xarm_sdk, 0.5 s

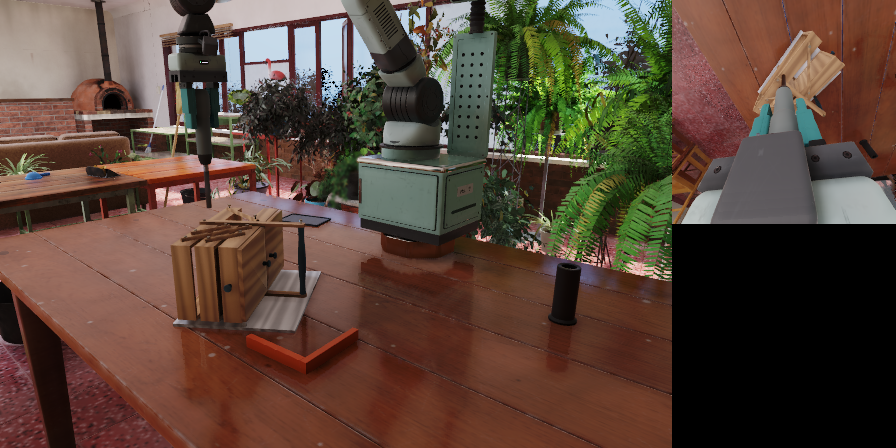R 529 -150 1109, 0 0 -100, -100 10 0, 35. Camera 1039 683 1165, -70 -66 -27, -69 73 -1
arm.set_servo_cartesian([529.3, -150.4, 1109.4, 179.9, -0.2, -95.5])
arm.set_gripper_position(313)

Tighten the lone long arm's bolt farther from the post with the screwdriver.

arm.set_servo_cartesian([462.3, -187.7, 1108.5, 179.8, -0.1, -96.3])
arm.set_gripper_position(0)
